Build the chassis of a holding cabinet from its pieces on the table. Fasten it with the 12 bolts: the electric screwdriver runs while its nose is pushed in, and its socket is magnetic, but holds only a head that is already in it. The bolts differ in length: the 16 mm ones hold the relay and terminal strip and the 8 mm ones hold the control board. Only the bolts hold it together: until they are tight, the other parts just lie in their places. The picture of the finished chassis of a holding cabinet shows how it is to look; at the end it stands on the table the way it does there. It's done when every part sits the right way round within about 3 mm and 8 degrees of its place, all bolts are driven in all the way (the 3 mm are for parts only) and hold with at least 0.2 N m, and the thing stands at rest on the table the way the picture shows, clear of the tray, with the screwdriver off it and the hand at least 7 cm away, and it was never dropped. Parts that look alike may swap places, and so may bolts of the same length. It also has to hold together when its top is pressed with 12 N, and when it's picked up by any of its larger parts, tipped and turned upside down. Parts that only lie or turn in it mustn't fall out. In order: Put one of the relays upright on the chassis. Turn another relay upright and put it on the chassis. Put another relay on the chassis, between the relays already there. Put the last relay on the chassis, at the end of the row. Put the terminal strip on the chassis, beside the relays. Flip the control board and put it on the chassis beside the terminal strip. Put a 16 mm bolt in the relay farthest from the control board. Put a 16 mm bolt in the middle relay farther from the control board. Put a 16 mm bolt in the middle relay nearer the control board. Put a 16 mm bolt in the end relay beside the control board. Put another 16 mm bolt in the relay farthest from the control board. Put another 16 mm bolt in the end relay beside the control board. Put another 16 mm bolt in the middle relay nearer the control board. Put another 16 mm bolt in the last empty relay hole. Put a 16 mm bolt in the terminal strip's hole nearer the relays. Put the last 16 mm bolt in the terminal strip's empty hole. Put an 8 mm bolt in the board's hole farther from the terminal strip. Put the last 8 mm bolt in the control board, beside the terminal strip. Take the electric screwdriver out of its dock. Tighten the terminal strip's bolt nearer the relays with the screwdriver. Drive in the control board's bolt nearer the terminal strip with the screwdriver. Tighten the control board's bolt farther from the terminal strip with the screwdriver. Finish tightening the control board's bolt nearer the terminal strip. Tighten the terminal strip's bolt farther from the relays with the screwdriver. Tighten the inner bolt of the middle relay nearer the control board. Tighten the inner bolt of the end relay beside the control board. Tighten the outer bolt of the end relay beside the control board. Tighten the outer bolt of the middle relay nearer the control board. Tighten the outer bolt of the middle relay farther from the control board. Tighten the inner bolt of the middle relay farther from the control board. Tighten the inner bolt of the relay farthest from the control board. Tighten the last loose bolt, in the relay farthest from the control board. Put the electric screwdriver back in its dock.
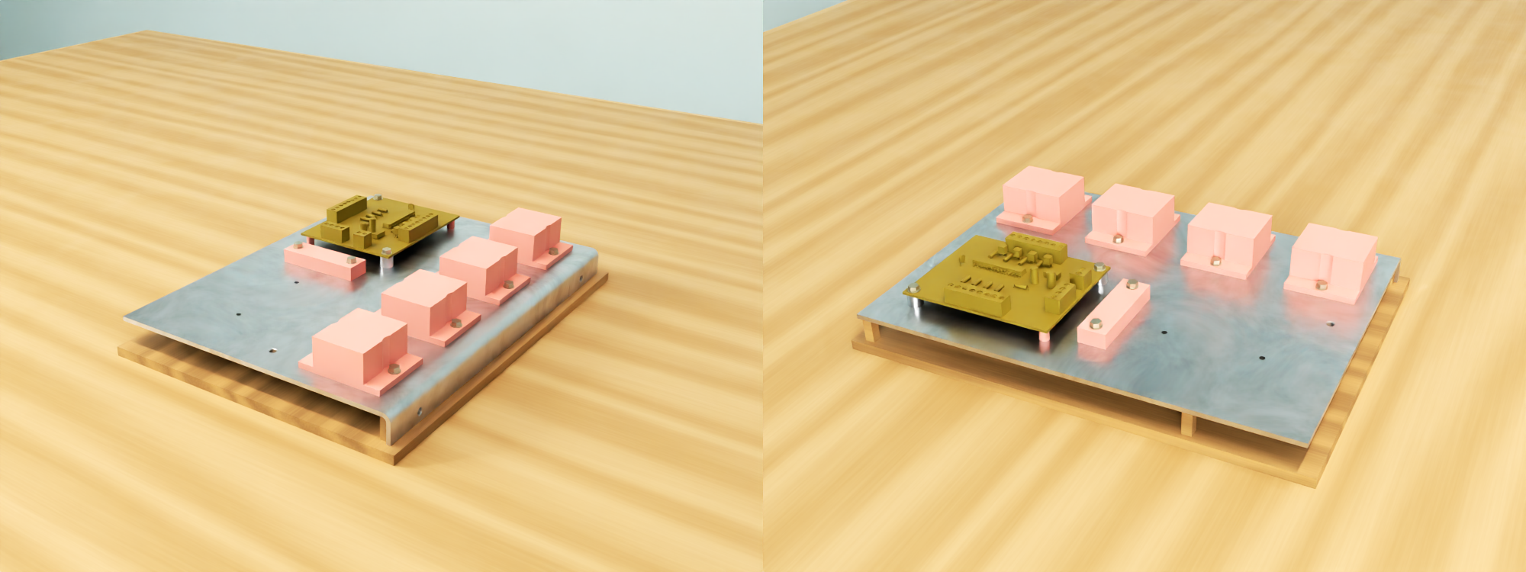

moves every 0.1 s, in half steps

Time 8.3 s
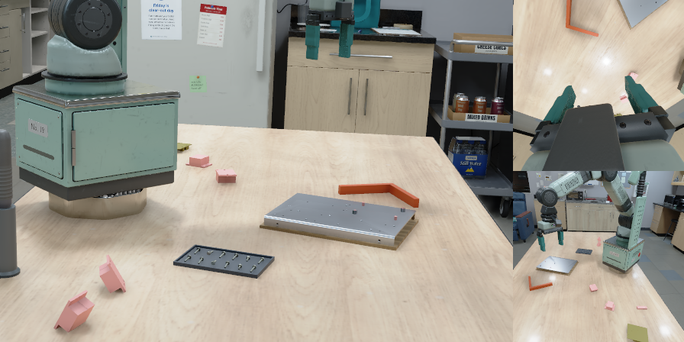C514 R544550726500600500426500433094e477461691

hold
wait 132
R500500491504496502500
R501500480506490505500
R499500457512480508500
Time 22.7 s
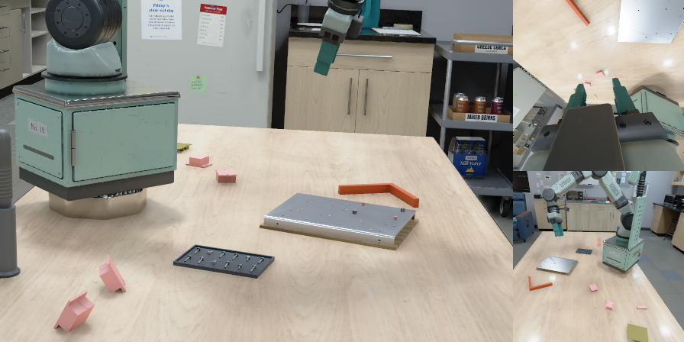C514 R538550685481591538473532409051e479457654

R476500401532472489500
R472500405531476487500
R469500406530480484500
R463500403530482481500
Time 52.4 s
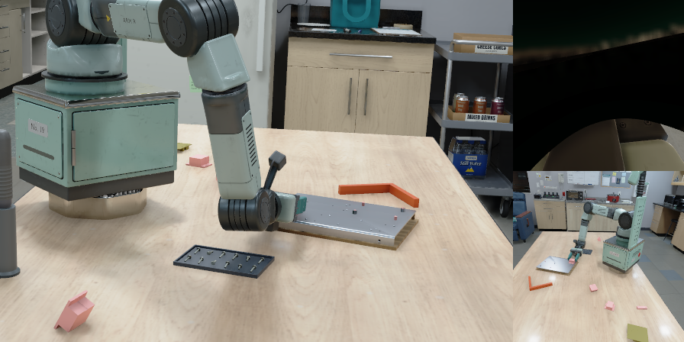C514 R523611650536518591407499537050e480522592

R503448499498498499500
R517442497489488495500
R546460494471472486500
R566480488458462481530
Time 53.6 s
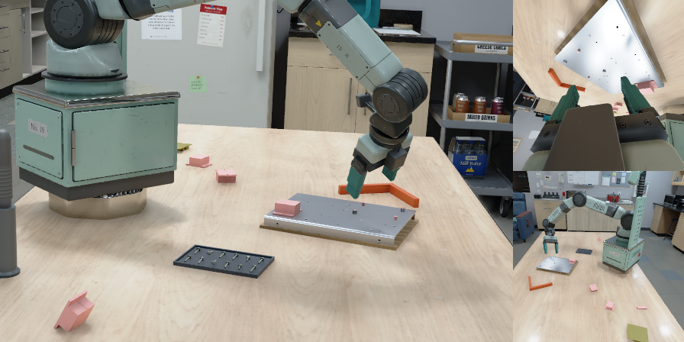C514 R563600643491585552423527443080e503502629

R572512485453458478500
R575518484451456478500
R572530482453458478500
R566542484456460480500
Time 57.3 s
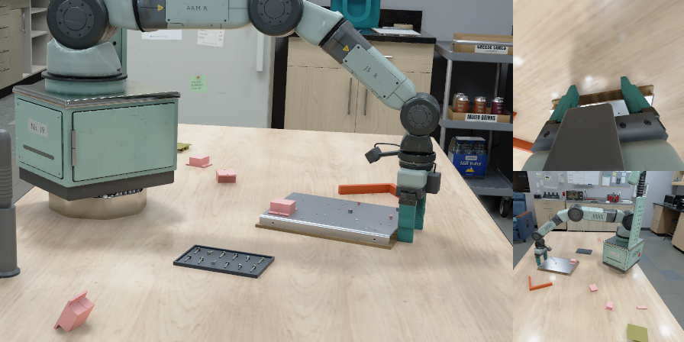C514 R580623640501600500463500407080e513520652

R469502513
R470502510
R484502505
R500502500
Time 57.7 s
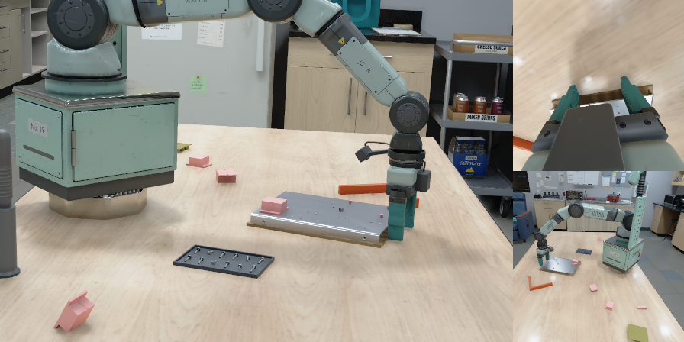C514 R577623641501600499463500407080e512514653

R505504498
R505502498
hold
hold
hold
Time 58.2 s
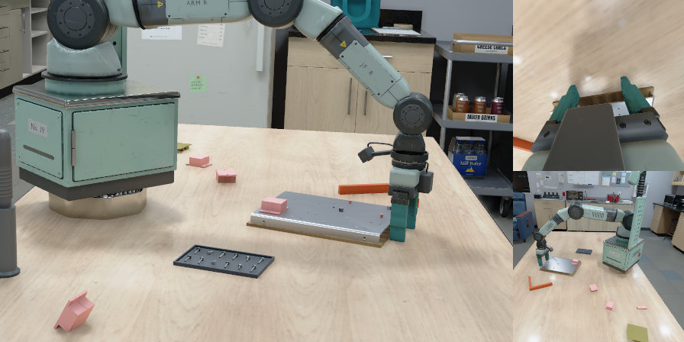C514 R578623641500600500463500407080e512517653

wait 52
R500498500
R500488500
R498476499
R496454503500498500500
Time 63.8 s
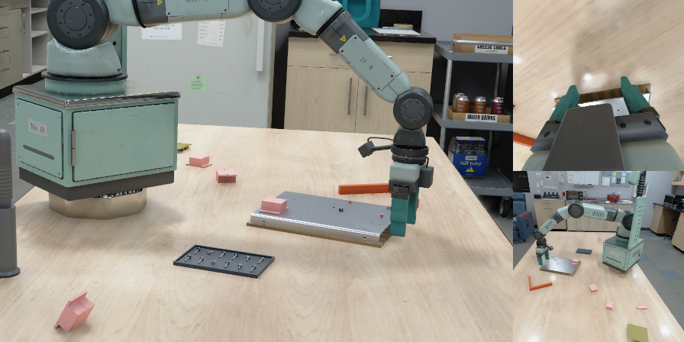C514 R577619641500600500463500407080e512514653

R493436510500494500500
R477446538504480497500
R455470567507464495471
R444486584505456494500
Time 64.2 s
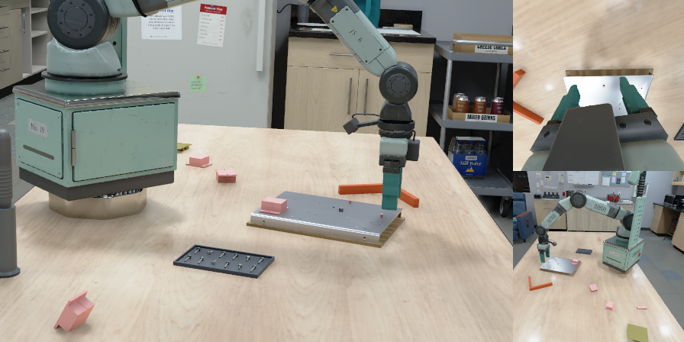C514 R571609651503600503482504402069e508499655

R443494588505452494500
R441500587508452493500
R437500585508452493500
R435500581506454492500
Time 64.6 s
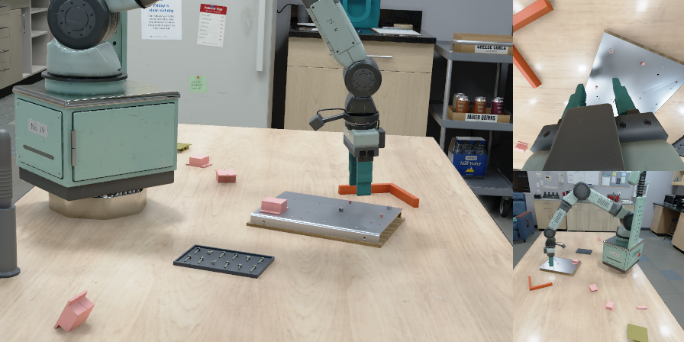C514 R557609670507599510519508402051e504488658

R431502580506454492500
R430500577507452495500
R427498575507450495500
R426498572508450493500
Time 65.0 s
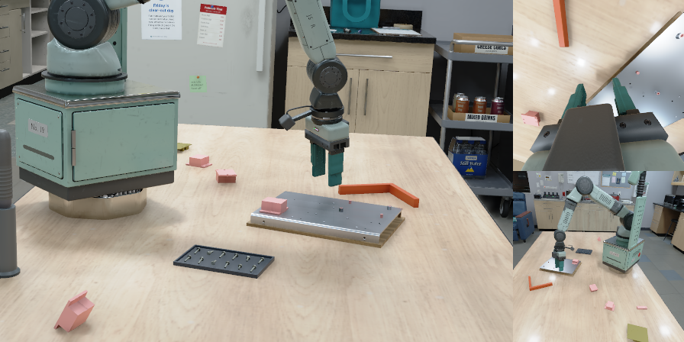C514 R542609687508598517554511416051e501481660

R425496574508450493500
R423498573506450492500
R423500569506450492500
R419502567508450493500
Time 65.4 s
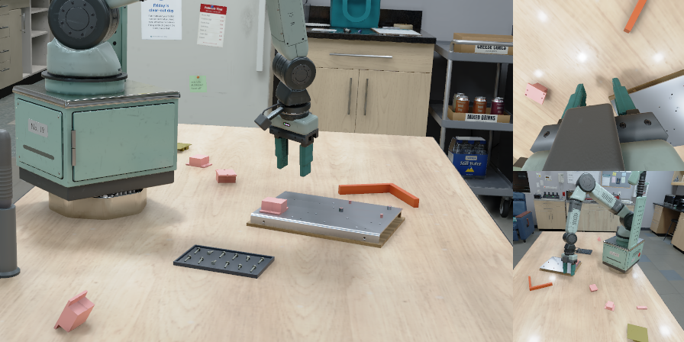C514 R525609703506597525582510443051e499478663

R416502570508448493500
R410500567509446491500
R413498562509448491500
R412502559506446492500
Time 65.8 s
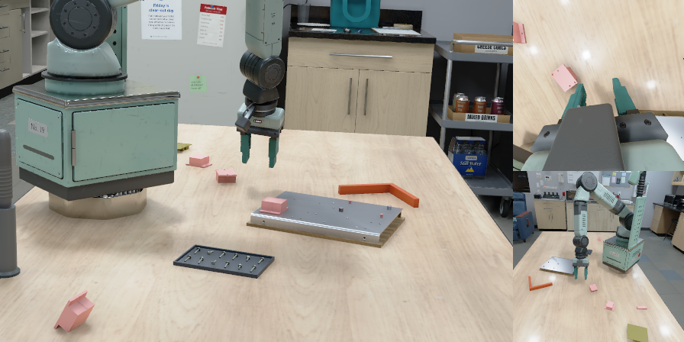C514 R506609718500595532598506482051e498477670

R412504554506446492500
R421512546508450493500
R431522539507456495500
R457526523504474497500
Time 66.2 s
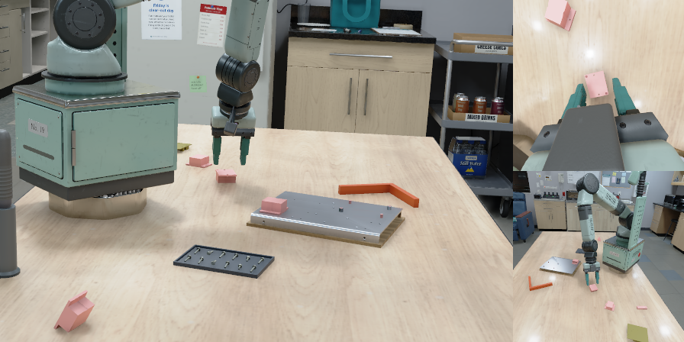C514 R490612728493593535599501517051e497479681

R484526510501490498500
R497518501
R500506500
R500500500500500500500
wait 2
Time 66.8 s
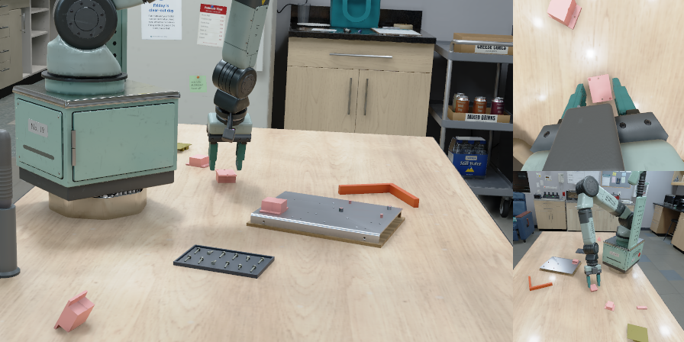C514 R489615728493593535598500519051e498482685

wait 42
R501508498
R504518496500498500500
R504524496
R503526499
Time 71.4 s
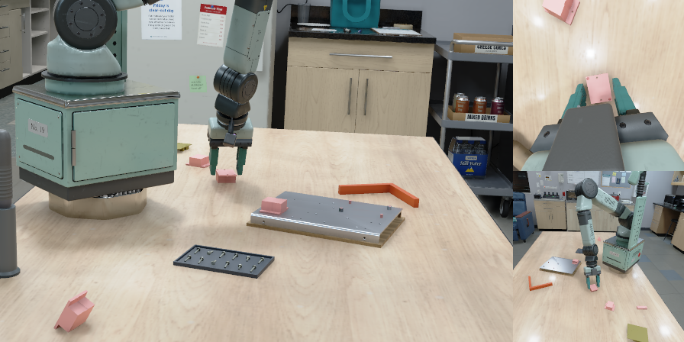C514 R489619728493593535598500520051e500485685

R500520500
R500510500502500501478
hold
R500500500500500500500
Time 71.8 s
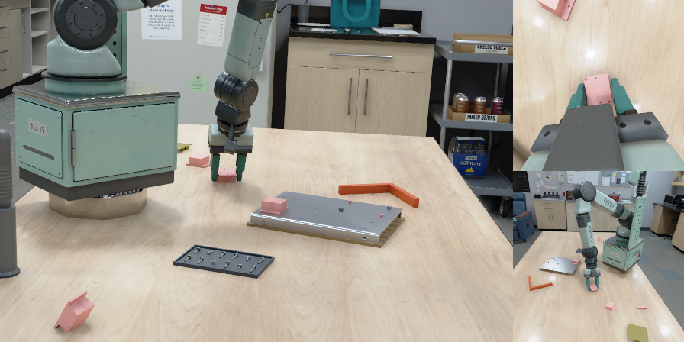C514 R489621728492593536598500520041e501488685

R500500500
hold
hold
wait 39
R500498500
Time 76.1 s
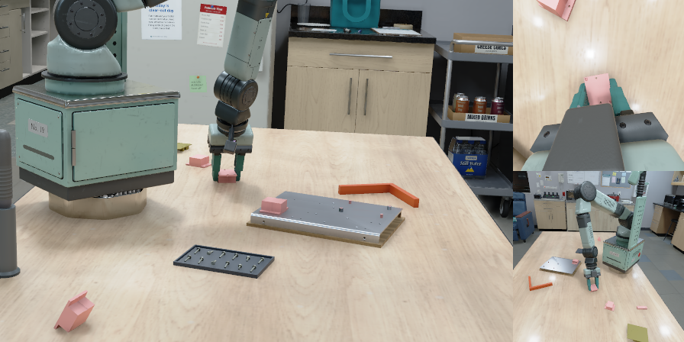C514 R489621728493593536598500520040e501488686

R500490500
R501480498496500498500
R513468491481504497500
R528464485463508497500
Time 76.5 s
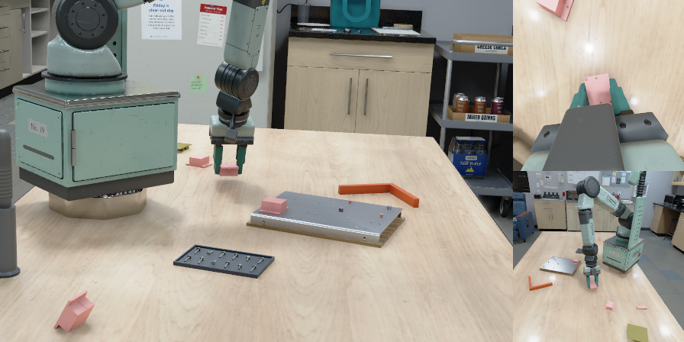C514 R491616726494596527598501518040e497483688

R542472479448510496500
R549484473440512495500
R553490471434514494500e438510605
R553494471432514493500
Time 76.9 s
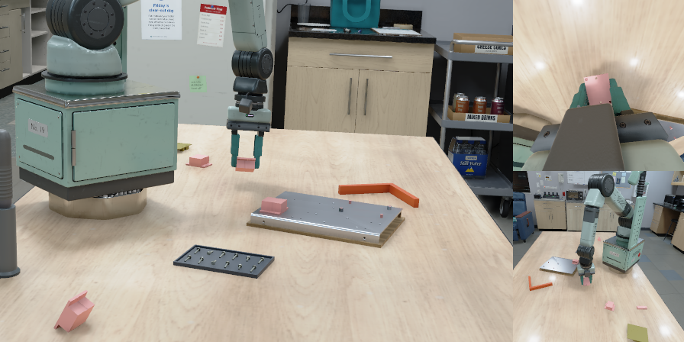C514 R502613720497598482600504507040e483478708

R550498471437512493500
R544502475445512493500
R538504479452510494500
R531508482458508495500
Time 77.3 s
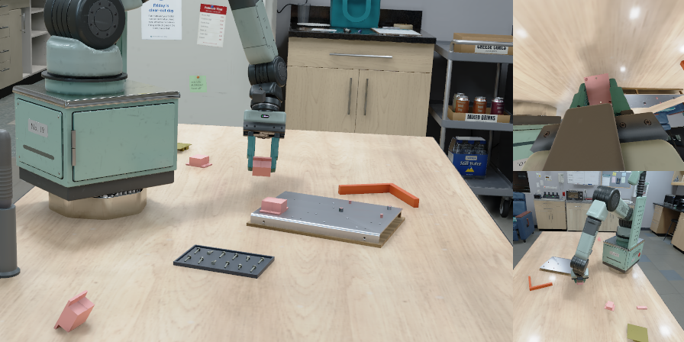C514 R511613715498584446600501498040e479491723

R522518487470506496500
R511526492483502498500
R506522496491500500500
R503516499
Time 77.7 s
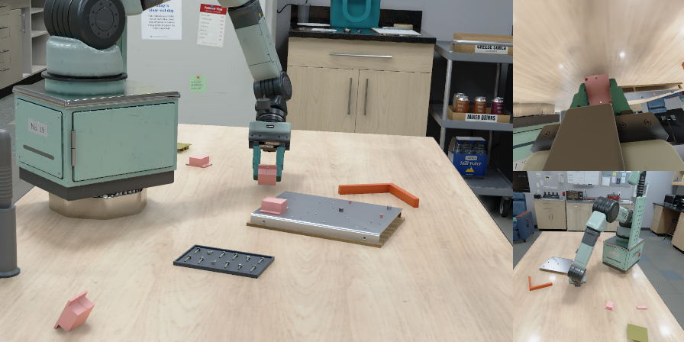C514 R513617714497577436600500496040e480502728

R500510500
hold
hold
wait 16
R500500500500502500500
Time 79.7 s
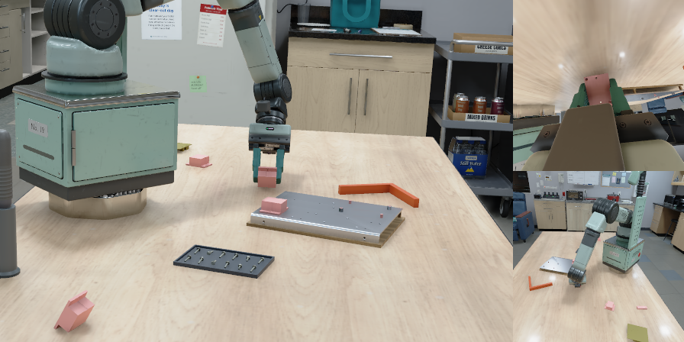C514 R513619714497577436600500496040e480503728

hold
R500502500
R500504500
R500504500
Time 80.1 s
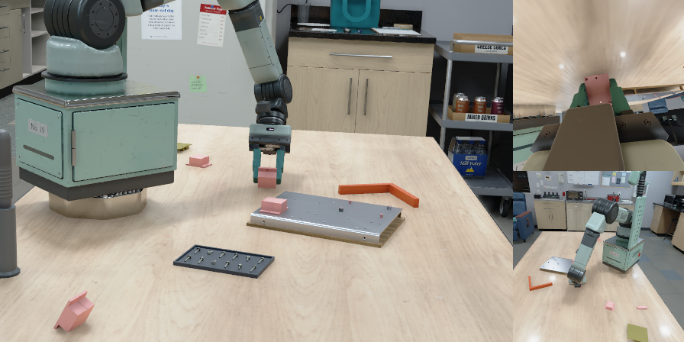C514 R513619714497577436600500495040e480504728

R500504500
hold
R500502500
hold
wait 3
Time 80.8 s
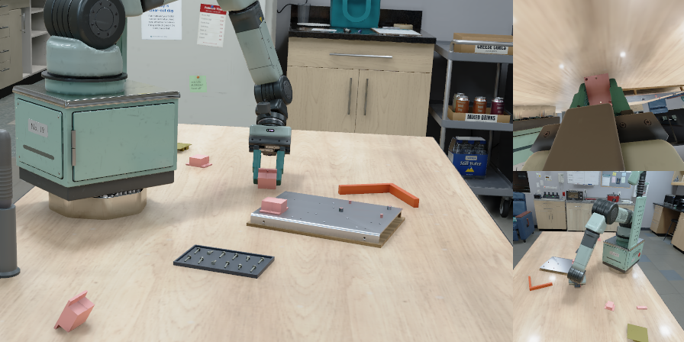C514 R513620714497577436600500495040e480504728

Re513498488
hold
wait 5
R500500500500500500514
R500500500500500500510
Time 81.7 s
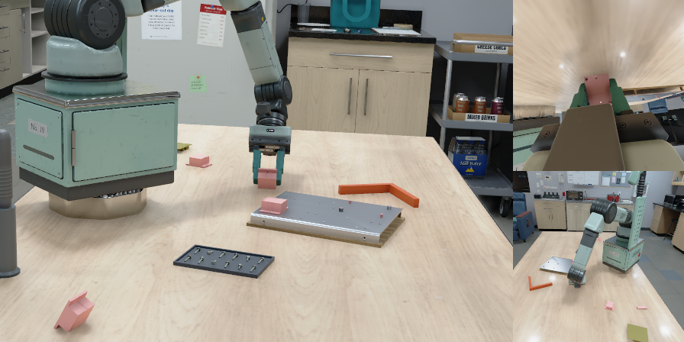C514 R513620714497577436600500495040e482504727

hold
hold
hold
hold
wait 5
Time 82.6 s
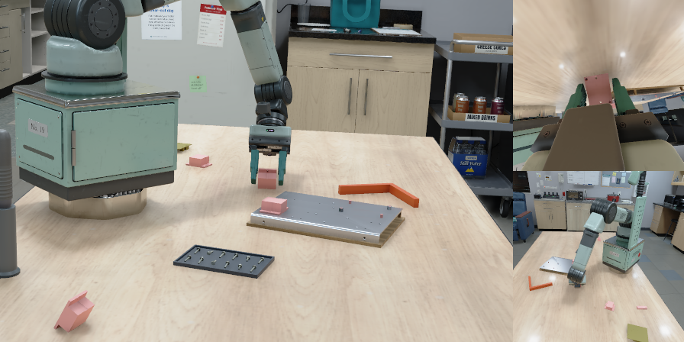C514 R513620714497577436600500495050e482504727

Re513498487
hold
hold
hold
hold
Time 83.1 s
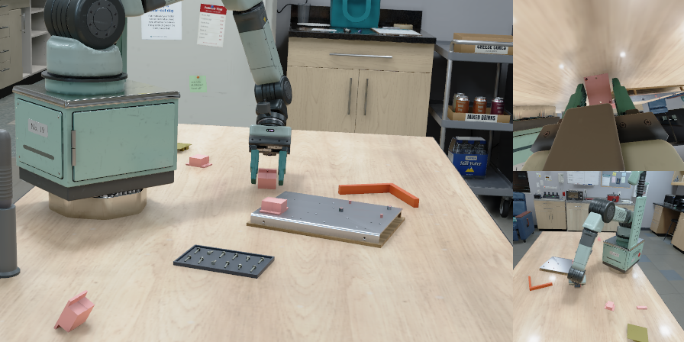C514 R513620714497577436600500495050e484504725

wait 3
R500496500
R500484500
R500468500504500497500
R501450498513498493500
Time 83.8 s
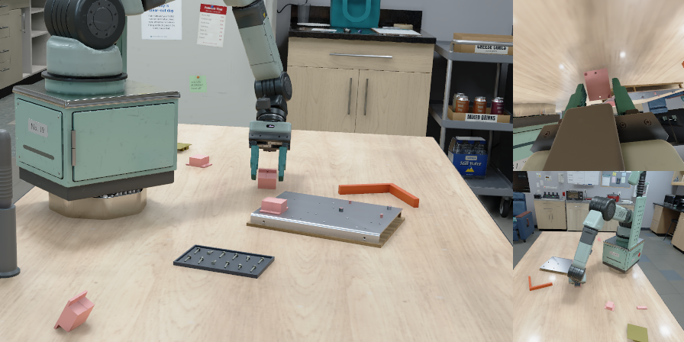C514 R513616714497578437600499495050e483500724

R501444498519494489500
R503456499525492486500
R500472500531492487500
R500482500533492488500
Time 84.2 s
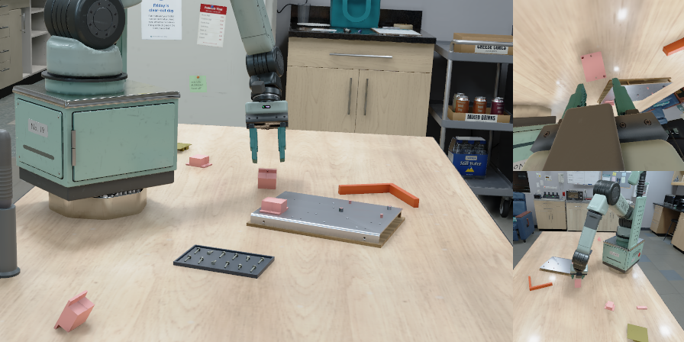C514 R513607713508588453600490499050e478483719

R502488501534492490500
R499494502538492492500
R499496502541492494500
R500498500542492496500
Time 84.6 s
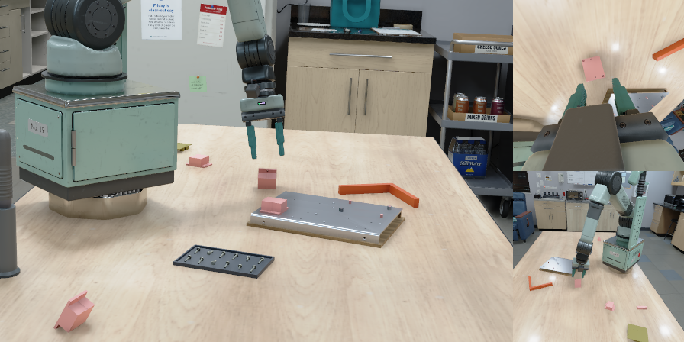C514 R513605714517596480599483502050e476473711

R500500500541492498500
R500500500543494499500
R500500500542494501500
R500502500543496504500
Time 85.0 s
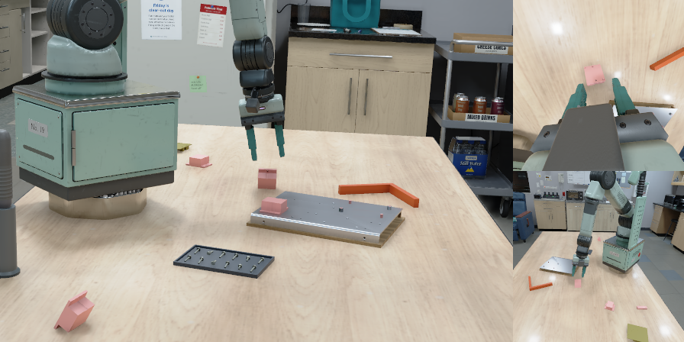C514 R513605714518598512598482501050e482469698

R500502500542496505500
R500500500542496505500
R499500502543498508500
R500500500542498510500
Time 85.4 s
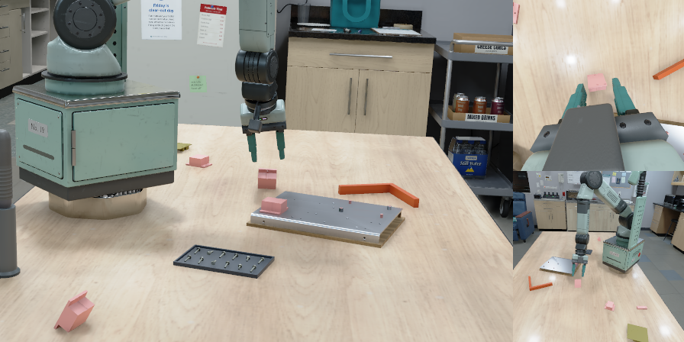C514 R513605714514590542599486498050e494473675

R503500499542498510500e543548383
R502500501542500510500
R500502500542500510500
R501504498541500512500
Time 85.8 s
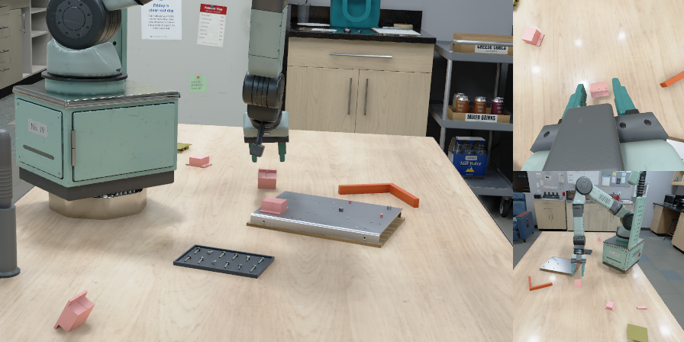C514 R513605714508573568600494495050e502484651

R501506498535500511500
R498512499523500507500
R500514500512500504500
hold
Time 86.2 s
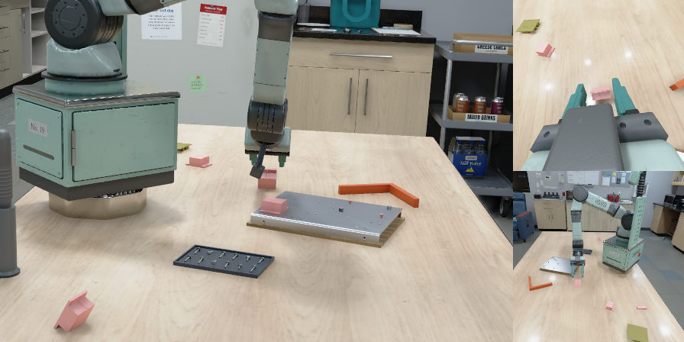C514 R513607714504559581600500495050e505495642

R500502500
hold
hold
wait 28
R500512500
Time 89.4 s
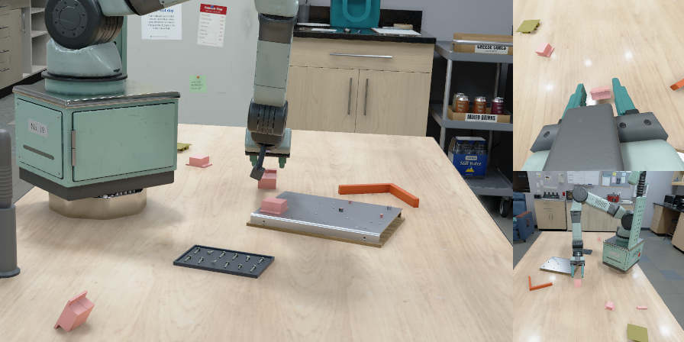C514 R513608714504559581600500495050e505495642

R498528499
R497536501
R500534500
R500534500
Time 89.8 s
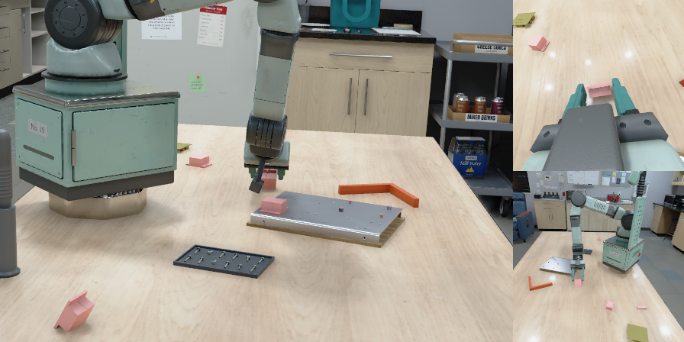C514 R513615714504559581600500495050e507502641

R500534500
R500524500
R500512500500500500479
hold
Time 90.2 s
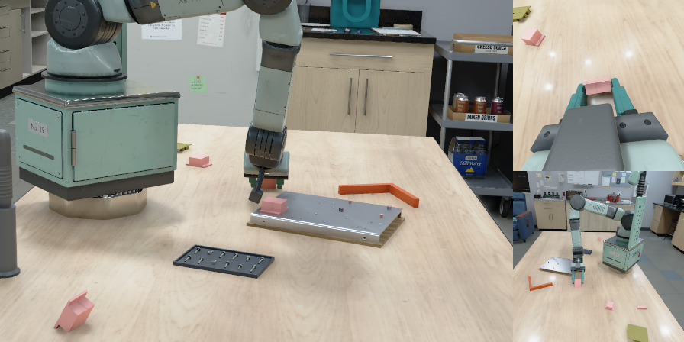C514 R513620714504559581600500495041e509507641

hold
hold
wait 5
Re497506483
hold
